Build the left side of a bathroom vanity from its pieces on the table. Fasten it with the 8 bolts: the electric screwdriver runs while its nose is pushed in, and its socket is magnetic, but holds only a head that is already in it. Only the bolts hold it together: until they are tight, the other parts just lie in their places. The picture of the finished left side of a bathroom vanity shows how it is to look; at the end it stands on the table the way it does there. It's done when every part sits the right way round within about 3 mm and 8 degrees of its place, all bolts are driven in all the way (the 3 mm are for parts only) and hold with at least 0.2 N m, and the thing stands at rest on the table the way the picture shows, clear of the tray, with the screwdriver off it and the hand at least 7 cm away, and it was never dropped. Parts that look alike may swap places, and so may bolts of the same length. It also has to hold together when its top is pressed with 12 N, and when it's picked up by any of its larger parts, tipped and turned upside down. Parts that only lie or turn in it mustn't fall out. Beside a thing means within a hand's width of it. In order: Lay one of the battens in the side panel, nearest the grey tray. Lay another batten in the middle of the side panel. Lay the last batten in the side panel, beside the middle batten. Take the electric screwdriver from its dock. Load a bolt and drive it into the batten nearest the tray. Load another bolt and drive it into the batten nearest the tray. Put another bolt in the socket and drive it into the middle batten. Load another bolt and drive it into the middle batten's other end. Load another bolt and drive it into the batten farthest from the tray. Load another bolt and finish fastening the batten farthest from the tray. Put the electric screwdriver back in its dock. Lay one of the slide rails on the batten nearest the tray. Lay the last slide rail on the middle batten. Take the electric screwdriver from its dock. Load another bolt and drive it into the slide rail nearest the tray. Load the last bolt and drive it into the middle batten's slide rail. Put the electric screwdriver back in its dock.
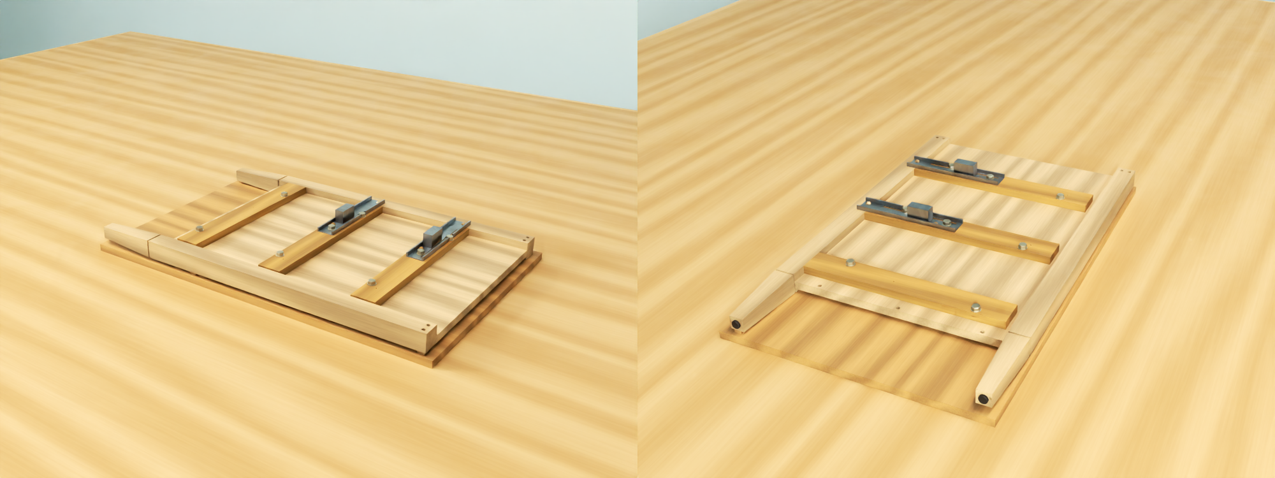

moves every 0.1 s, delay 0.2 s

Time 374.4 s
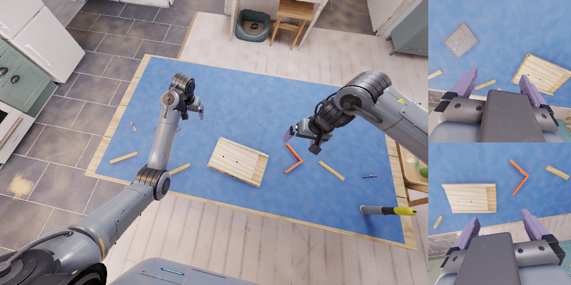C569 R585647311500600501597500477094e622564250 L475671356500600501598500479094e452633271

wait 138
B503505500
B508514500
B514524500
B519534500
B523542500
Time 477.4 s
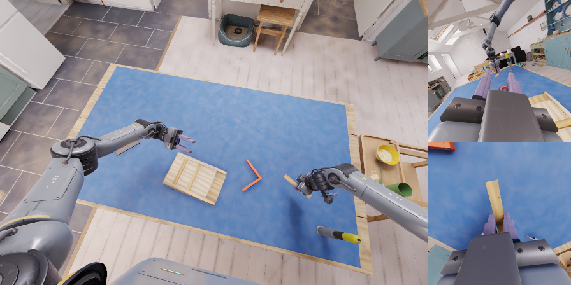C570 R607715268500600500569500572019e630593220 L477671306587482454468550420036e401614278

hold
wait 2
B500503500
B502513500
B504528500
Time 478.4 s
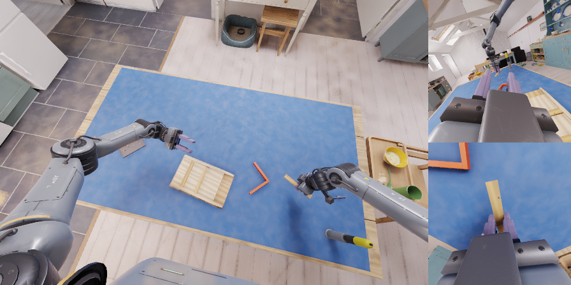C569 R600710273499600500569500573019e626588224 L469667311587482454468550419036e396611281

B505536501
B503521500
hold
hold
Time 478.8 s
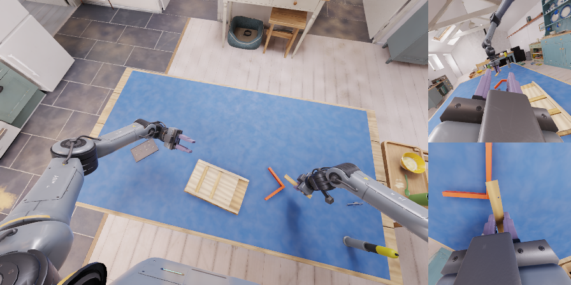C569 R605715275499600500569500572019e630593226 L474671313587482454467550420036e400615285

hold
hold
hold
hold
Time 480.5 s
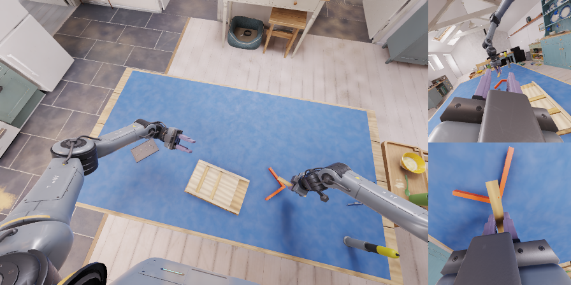C569 R594713271499600500553500585019e624591225 L473669310586482453467550420036e397612283

R455503496500471500500
R455503496500471500500
R455504496500471500500
R455504497500471500500
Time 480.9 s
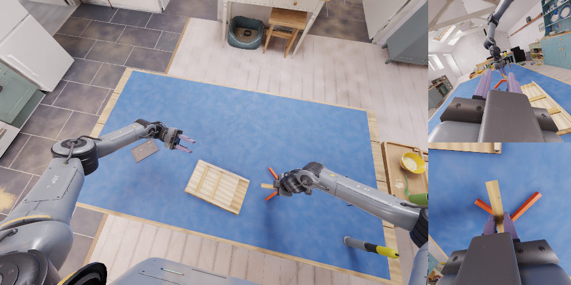C569 R574715270500600500512500599019e619594234 L473669310586482453467550420036e397613283

R455505497500471500500e474507528
R456505496500471500500
R456503497500471500500
R455503497500471500500
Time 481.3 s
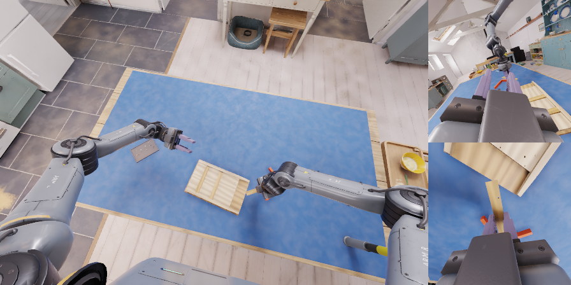C569 R554717268500600500467500594019e609598245 L473669310586482453467550420036e397612283

R455503497500471500500
R456504496500471500500e462505523
R458505497500472500500
R463507498500476500500
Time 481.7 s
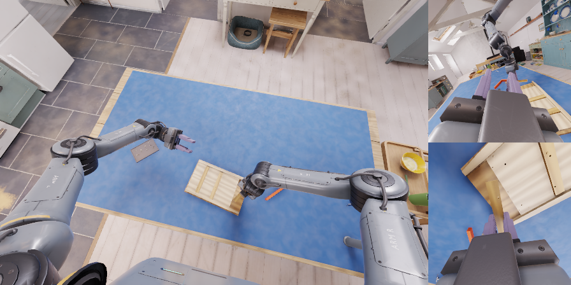C568 R542718270500600499428501569019e603602260 L480669312587482455468550419036e405612284

R474513498500483500500
R484516500500489500500
R493514500
R498510500
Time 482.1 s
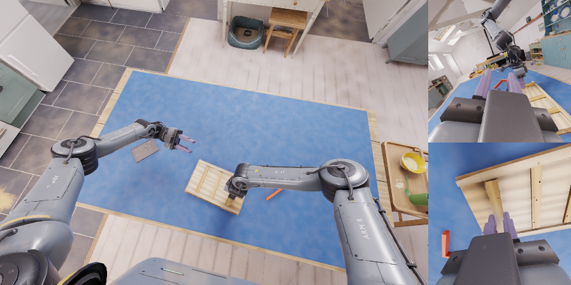C569 R520723266501600499410501544019e579605263 L473669310586482453467550420036e397612283

hold
R500501500
hold
hold
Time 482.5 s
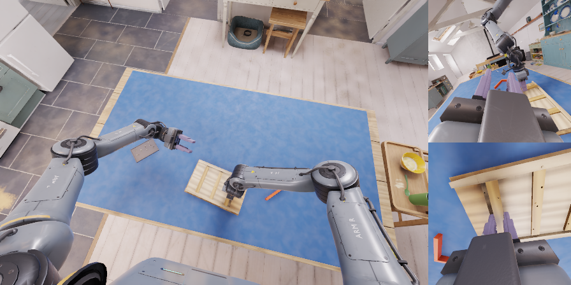C569 R519727267501600499409501542019e576608263 L473669310586482453467550420036e397612283

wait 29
R501501500500499500500
R501502501
R501502502500499501500
hold
R501502500
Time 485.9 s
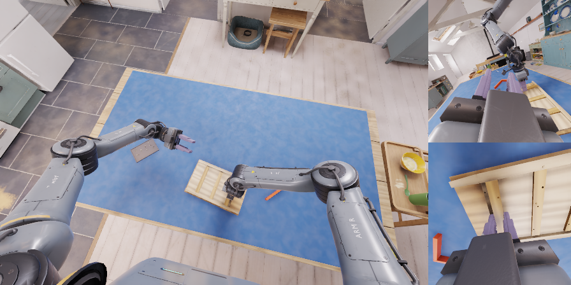C569 R519727267501600499409501541019e576608263 L473669310586482453467550420036e397612283

R500504500
R499505499
R499505499
hold
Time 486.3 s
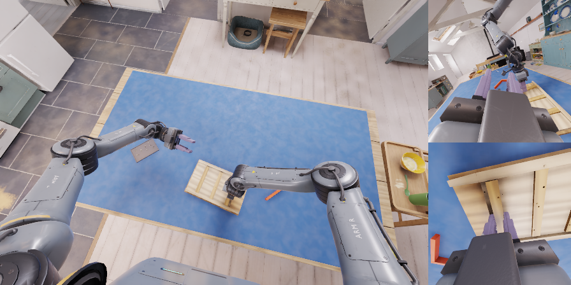C569 R519728267500600499408500540019e576608262 L473669310586482453467550420036e397612283

R499502500
hold
R500501500
hold
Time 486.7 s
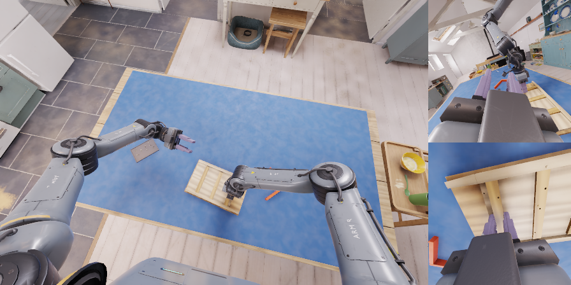C569 R519730267500600499408500540019e575609262 L473669310586482453467550420036e397612283

R500502500
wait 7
R499502500
R499501500
R498501500
hold
R499502499
R500502498
